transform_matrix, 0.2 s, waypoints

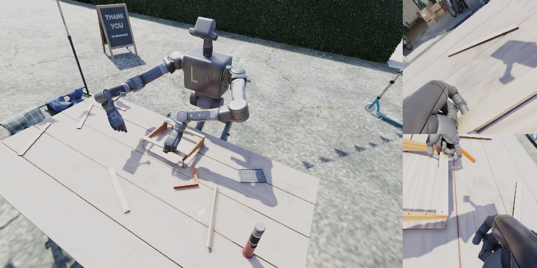R 559 -251 128, -29 -2 -96, 48 86 -17, 28, tips 17 17 107, 16 76 108, 6 44 74, -10 40 66, -21 39 60. L 526 60 73, 4 -6 -100, -100 2 -4, 12, tips 17 -28 106, 18 -64 108, 6 -45 63, -10 -43 56, -22 -41 51. Base. Camera 1210 611 948, -68 -35 -65, -50 87 5
right matrix: -0.829 0.477 -0.290 0.559 0.505 0.863 -0.024 -0.251 0.239 -0.167 -0.957 0.128; gripper: 0.028; thumb: 0.017 0.017 0.107; index: 0.016 0.076 0.108; middle: 0.006 0.044 0.074; ring: -0.010 0.040 0.066; little: -0.021 0.039 0.060
left matrix: -0.023 -0.999 0.038 0.526 -0.998 0.021 -0.060 0.060 0.059 -0.039 -0.997 0.073; gripper: 0.012; thumb: 0.017 -0.028 0.106; index: 0.018 -0.064 0.108; middle: 0.006 -0.045 0.063; ring: -0.010 -0.043 0.056; little: -0.022 -0.041 0.051
base: 0.000 0.000 0.000

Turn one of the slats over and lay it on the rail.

right matrix: -0.831 0.477 -0.286 0.560 0.505 0.863 -0.025 -0.251 0.235 -0.165 -0.958 0.127; index: 0.017 0.076 0.108; ring: -0.010 0.041 0.066; little: -0.021 0.039 0.059
left matrix: -0.023 -0.999 0.038 0.526 -1.000 0.024 0.007 0.061 -0.008 -0.038 -0.999 0.072; gripper: 0.000; thumb: 0.017 -0.035 0.103; index: 0.020 -0.053 0.102; ring: -0.010 -0.044 0.056; little: -0.021 -0.041 0.051
